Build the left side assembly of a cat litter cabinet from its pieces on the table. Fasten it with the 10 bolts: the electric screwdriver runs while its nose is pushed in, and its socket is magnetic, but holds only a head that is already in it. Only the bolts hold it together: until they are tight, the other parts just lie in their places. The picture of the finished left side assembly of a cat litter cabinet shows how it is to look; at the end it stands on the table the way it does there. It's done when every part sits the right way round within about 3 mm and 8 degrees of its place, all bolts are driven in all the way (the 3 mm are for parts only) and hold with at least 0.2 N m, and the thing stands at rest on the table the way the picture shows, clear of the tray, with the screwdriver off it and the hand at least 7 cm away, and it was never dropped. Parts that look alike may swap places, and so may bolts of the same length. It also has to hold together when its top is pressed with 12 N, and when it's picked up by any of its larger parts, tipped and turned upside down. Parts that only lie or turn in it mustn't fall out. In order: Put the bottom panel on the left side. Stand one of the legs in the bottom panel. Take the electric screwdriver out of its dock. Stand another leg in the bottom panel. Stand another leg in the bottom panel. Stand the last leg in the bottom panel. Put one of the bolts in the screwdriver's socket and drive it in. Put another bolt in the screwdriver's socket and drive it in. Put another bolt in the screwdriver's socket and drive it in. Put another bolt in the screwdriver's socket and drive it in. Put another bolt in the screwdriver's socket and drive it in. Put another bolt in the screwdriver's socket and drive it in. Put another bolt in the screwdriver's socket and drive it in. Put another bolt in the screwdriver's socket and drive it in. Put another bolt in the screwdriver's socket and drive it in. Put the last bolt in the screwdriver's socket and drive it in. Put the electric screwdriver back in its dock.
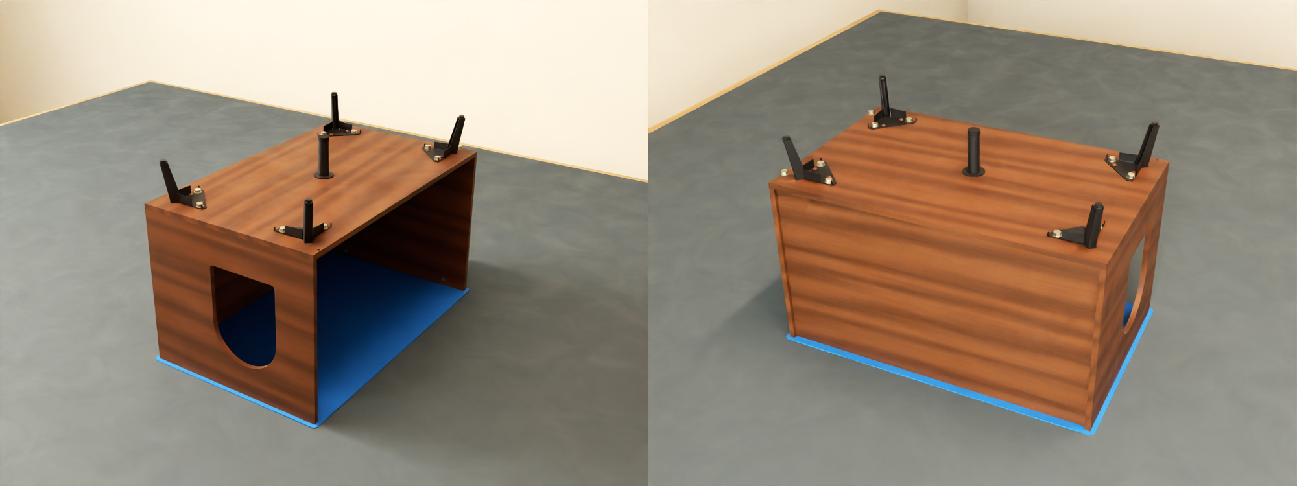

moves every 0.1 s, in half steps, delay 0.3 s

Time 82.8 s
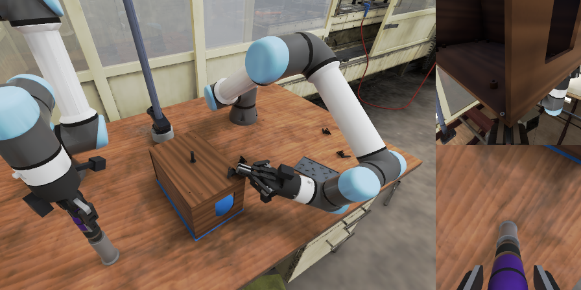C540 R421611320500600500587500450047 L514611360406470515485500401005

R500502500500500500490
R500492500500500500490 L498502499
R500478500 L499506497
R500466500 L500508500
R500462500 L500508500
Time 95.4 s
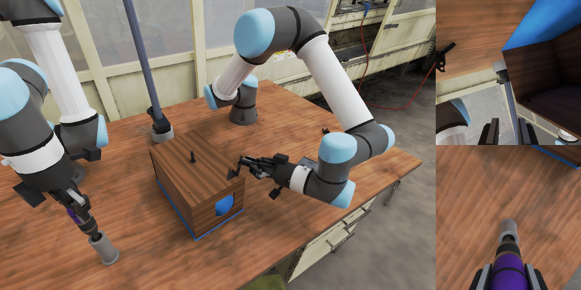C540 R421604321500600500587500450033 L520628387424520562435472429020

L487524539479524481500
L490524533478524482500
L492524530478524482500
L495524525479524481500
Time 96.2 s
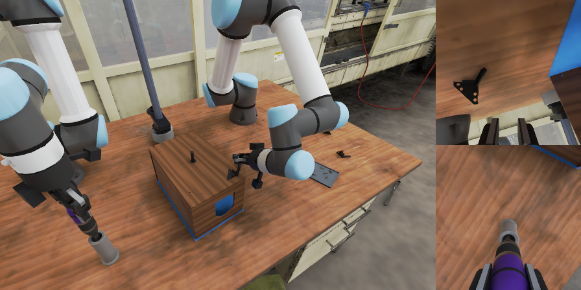C540 R421604321500600500587500450033 L515639403458557571409476466020

L500510504489512491500
L502504501494506494500
hold
hold
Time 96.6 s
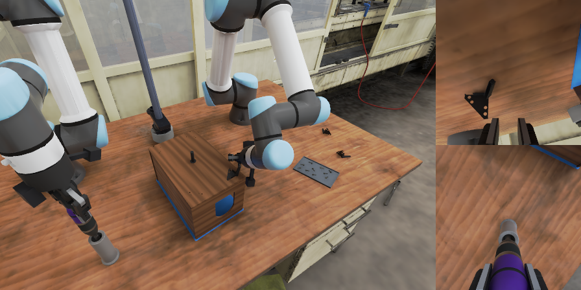C540 R421604321500600500587500450033 L515642405474568568403481482020

hold
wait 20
L500502500498502499500
L500504500495506497500
L502508501492510493500
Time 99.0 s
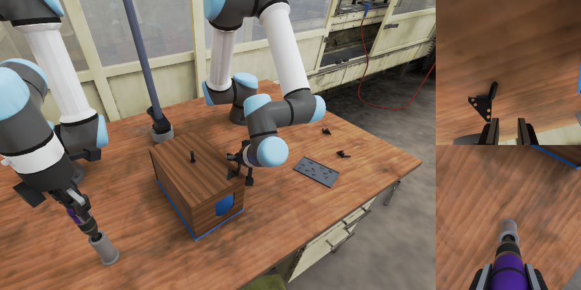C540 R421604321500600500587500450033 L515643405476570567403483484020

L502512501488514488500
L504516500485518486500
L505516496483520485500
L507518492482520483500
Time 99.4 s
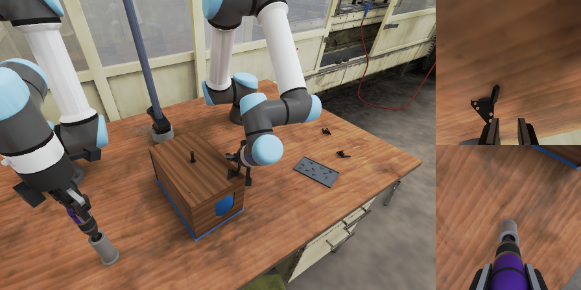C540 R421604321500600500587500450033 L516645405485575565401487491020

L505518496485518486500
L504518500489512491500
L503518506494506494500
L500518512498502496500
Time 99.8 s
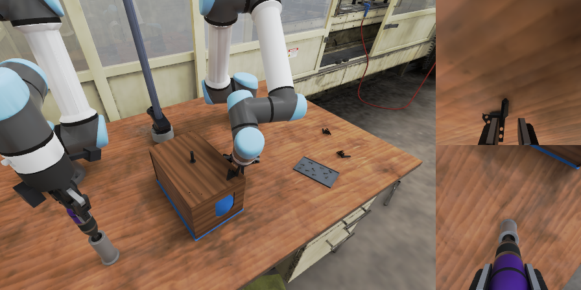C540 R421604321500600500587500450033 L517648404501582557400497506020

L501516510
L502514508
L501510505
L500506504
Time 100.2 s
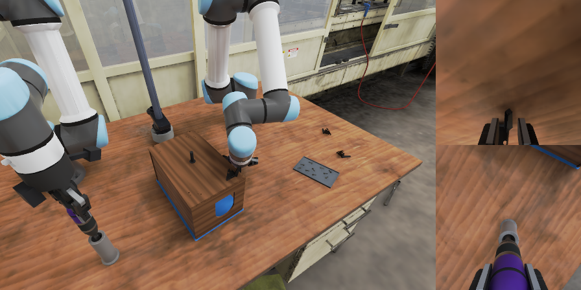C540 R421604321500600500587500450033 L517652406505584554400500509020

hold
hold
L500500500500500500480
hold
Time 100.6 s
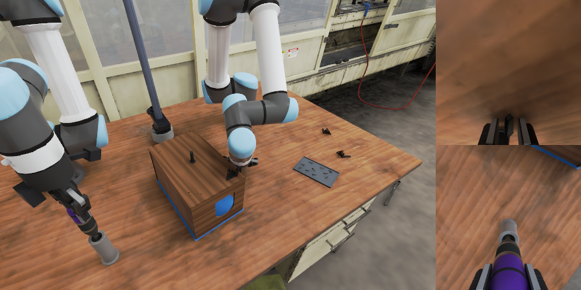C540 R421604321500600500587500450033 L517654407505584554400500509020

hold
hold
L500498500
L500490500
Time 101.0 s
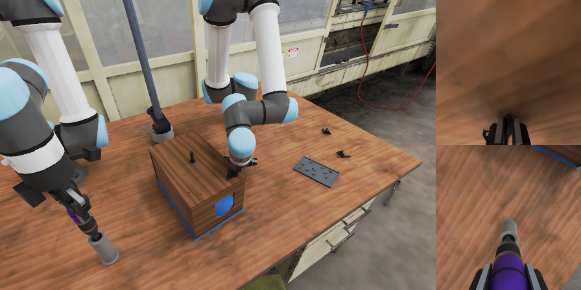C540 R421604321500600500587500450033 L517654407505584554400500509007

L500480500
L500474500
L500476500
hold
hold
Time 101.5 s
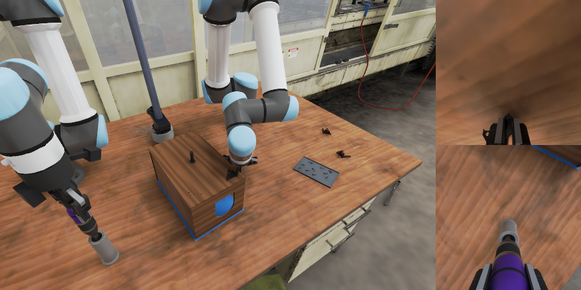C540 R421604321500600500587500450033 L517651407505584554400500509007

L500500500
hold
hold
hold
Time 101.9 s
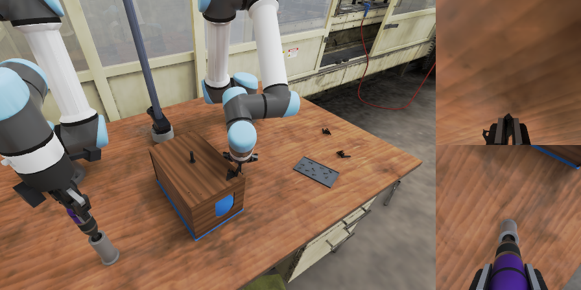C540 R421604321500600500587500450033 L517648407505584554400500509007

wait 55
L502492501
L503478499497502501500
L504458498491504504500
L505438499483506506500
L504428498475508506500
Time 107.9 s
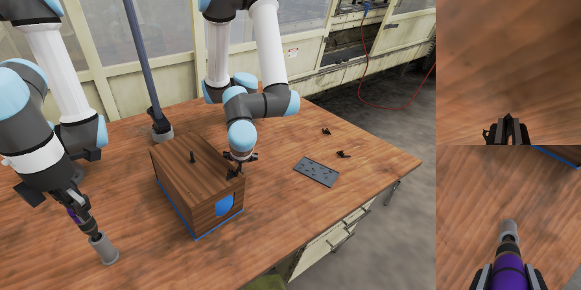C540 R421604321500600500587500450033 L518646407505584554400500510007

L497428494469512505500
L490436489467514504500
L483442485468516502500
L477450484468516502500
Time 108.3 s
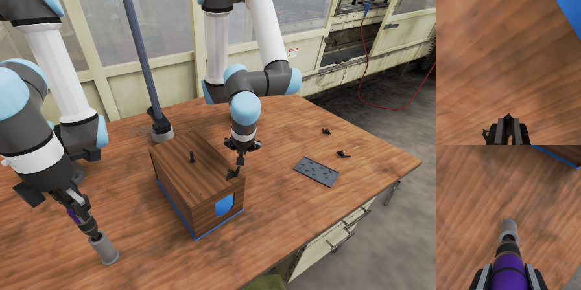C540 R421604321500600500587500450033 L518632406504593537401498517007

L473456479467516501500
L467458476466518503500
L463460476466518503500
L457464475466518503500
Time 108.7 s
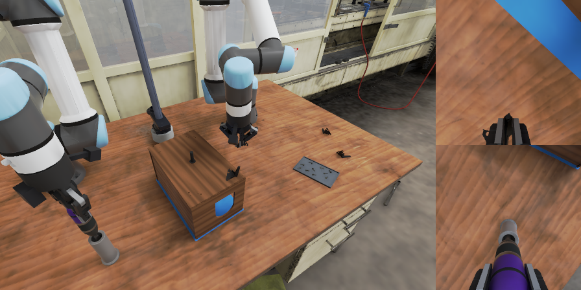C540 R421604321500600500587500450033 L513621403506599513404502529007

L453466473466518503500
L446468473466518506500
L442468473466518506500
L436470474466518506500
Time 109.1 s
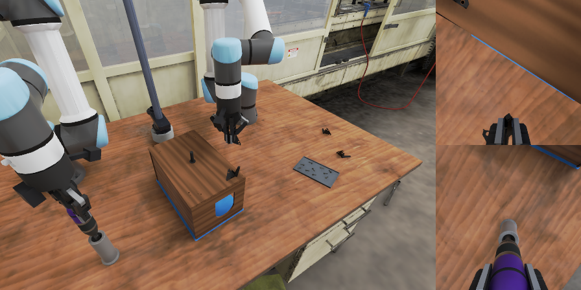C540 R421604321500600500587500450033 L504612397503599488409508540007

L431472479467520509500
L425474482468520511500
L421476481467520513500
L416480486469520514500
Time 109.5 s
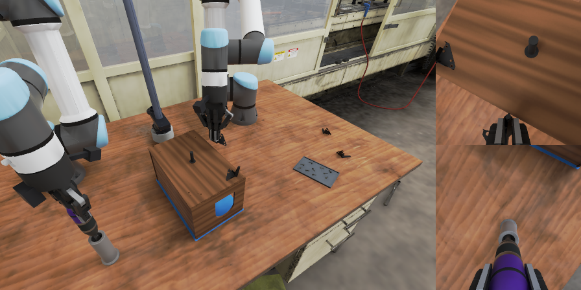C540 R421604321500600500587500450033 L491606392496593464415515550007

L414484489472520516500
L411490497473522519500
L408494502473522522500
L407502508476522521500
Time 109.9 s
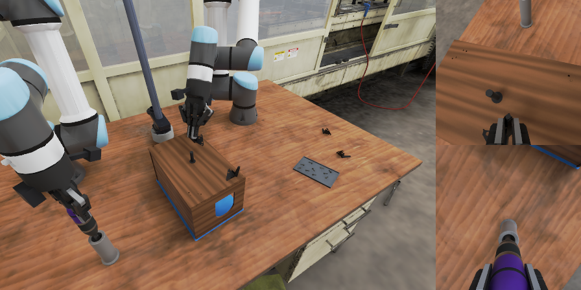C540 R421604321500600500587500450033 L473601389481582446421520558007

L411512513480522523500
L426522515483520520500
L446532513490516517500
L467536509495510513500
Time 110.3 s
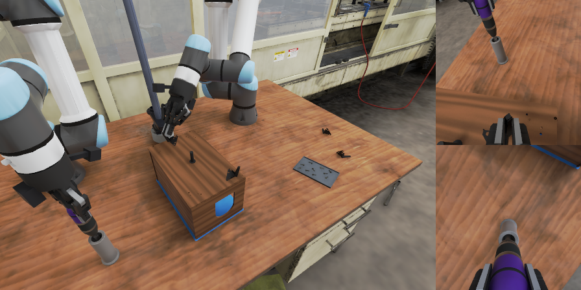C540 R421604321500600500587500450033 L453601391461567437428520566007

L488532505
L497524501499502502500
hold
L500504500
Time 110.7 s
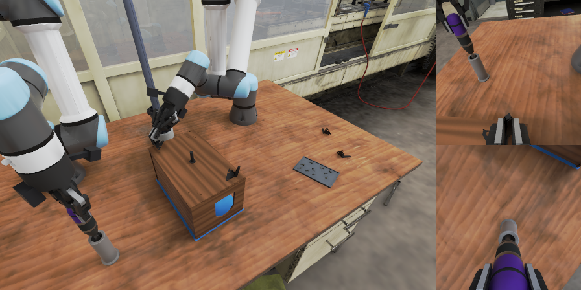C540 R421604321500600500587500450033 L445607393450560437431517571007

hold
hold
hold
hold
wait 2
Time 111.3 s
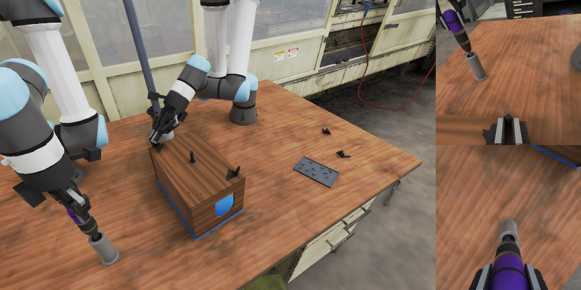C540 R421604321500600500587500450033 L445608393450560437432517571007

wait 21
L500502500
L500506500
L500510500
L500508500
L500504500
hold
hold
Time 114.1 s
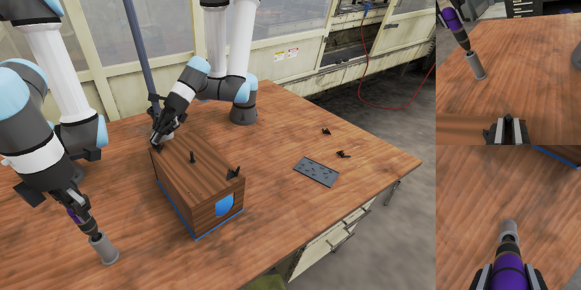C540 R421604321500600500587500450033 L445610393450560437432517571007

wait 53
L500500500500500500514
L500500500500500500513
hold
hold
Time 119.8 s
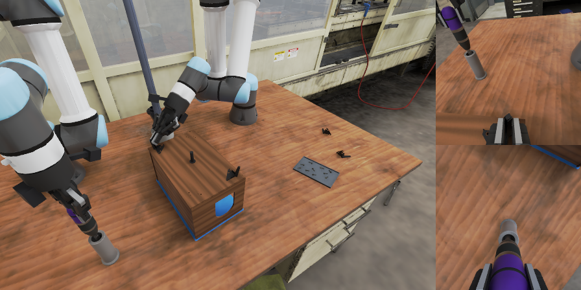C540 R421604321500600500587500450033 L445610393450560437432517571007

L504496505
L510486515
L524478523501500498500
L538478529501500494500
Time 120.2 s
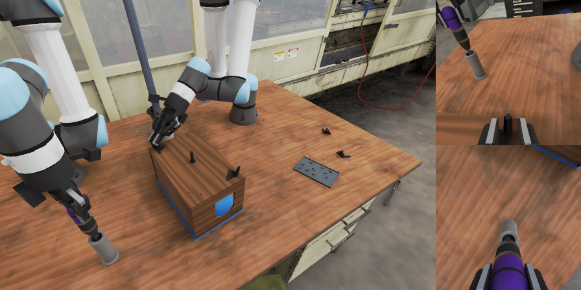C540 R421604321500600500587500450033 L445610393450560437432517571020

L561484531502498489500
L581494529504498481500
L597502524506498478500
L603506521507498476500
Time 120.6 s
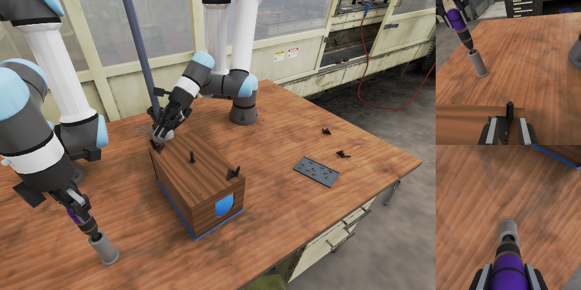C540 R421604321500600500587500450033 L452606398451561437432519571020

L606510520510498476500
L605512519512500475500
L605514519512500475500
L606516518513500478500
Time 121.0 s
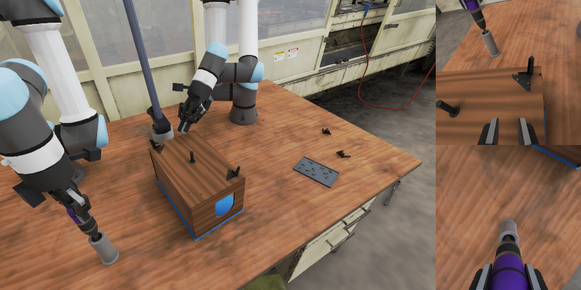C540 R421604321500600500587500450033 L473606404462569439435527571020

L604516517515502479500
L605516515516504481500
L607518516516504481500
L605518515516504484500
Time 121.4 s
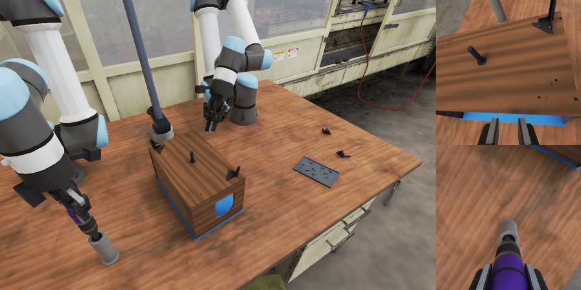C540 R421604321500600500587500450033 L496609407473579445440531574020

L605518515518506485500
L603518514517508487500
L603520514517508491500
L605522515518506492500
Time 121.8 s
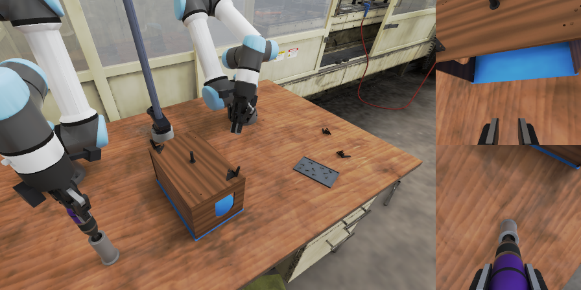C540 R421604321500600500587500450033 L518613410481587455447529580020

L606522513517508494500
L603522514516510496500
L603524514515510497500
L603524514514510499500
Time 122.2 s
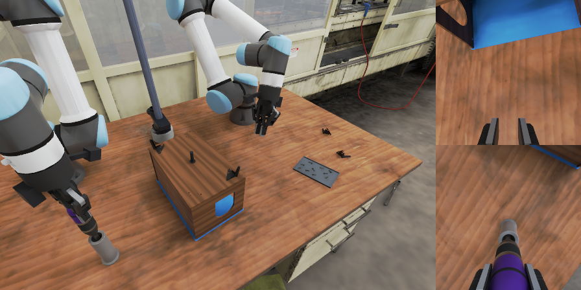C540 R421604321500600500587500450033 L540618413484593467454523586020

L601524513515510502500
L601524513514510504500
L603526514513510505500
L601526513510510506500
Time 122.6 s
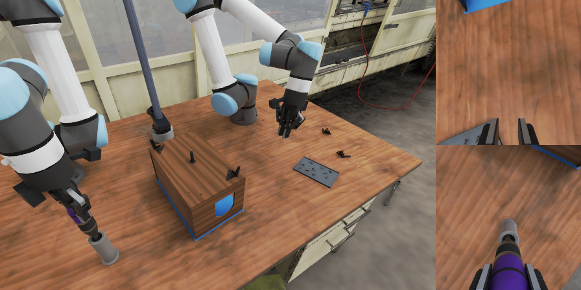C540 R421604321500600500587500450033 L562623416482596478461513591020

L602526511509512508500
L602528511507512511500
L601530510505510512500
L598528511504510514500
